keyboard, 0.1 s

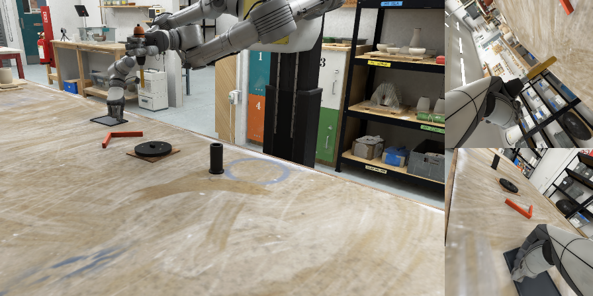R -451 451 1543, 0 100 -1, 2 -1 -100, 0, tips 18 43 122, 19 58 123, 7 47 80, -11 44 71. L -272 109 1095, -35 6 -94, 94 -4 -35, 0, tips 23 -64 115, 22 -41 73, 6 -40 72, -10 -37 66. Base. Camera 457, 0 35 94, 100 -1 0

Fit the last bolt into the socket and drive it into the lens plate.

R> r1 index 0 0 -1
